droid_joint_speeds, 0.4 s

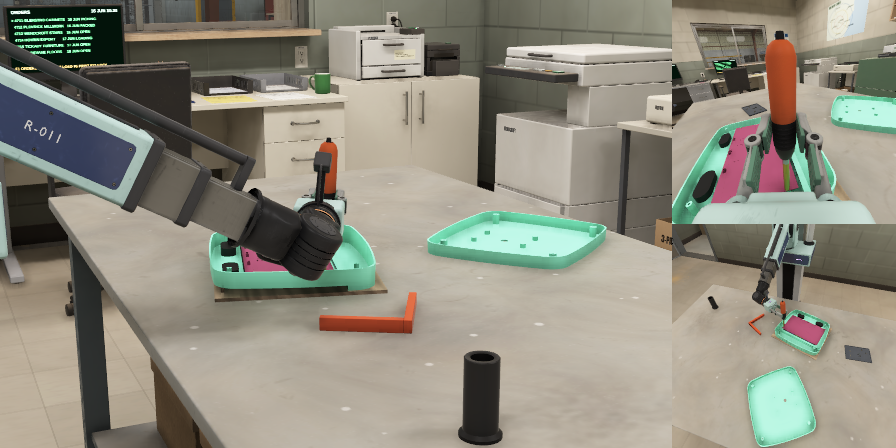R joints 5 61 55 55 106 -71 61, 657 148 152, 49 87 8, 87 -48 -6, 29. Torso joints 675. Base. Camera 56 -1239 473, 40 89 -23, 91 -41 -1

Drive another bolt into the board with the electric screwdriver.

[0.00, 0.00, 0.000, 0.000, 0.00, 0.00, 0.00, 1.00, 0.000, 0.000, 0.000, 0.000]
